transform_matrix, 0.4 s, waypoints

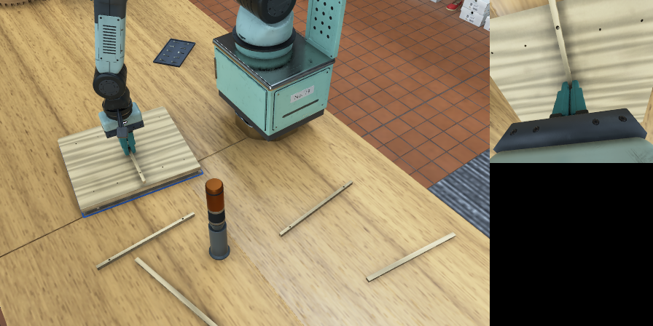R 402 -72 51, 0 0 -100, 99 -14 0, 6. Camera 645 818 912, -39 -57 -73, -82 57 -1
matrix: 0.140 0.990 0.000 0.402 0.990 -0.140 -0.001 -0.072 -0.001 0.000 -1.000 0.051; gripper: 0.006

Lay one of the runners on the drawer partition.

matrix: 0.138 0.990 0.000 0.401 0.990 -0.138 -0.002 -0.084 -0.002 0.000 -1.000 0.043; gripper: 0.005
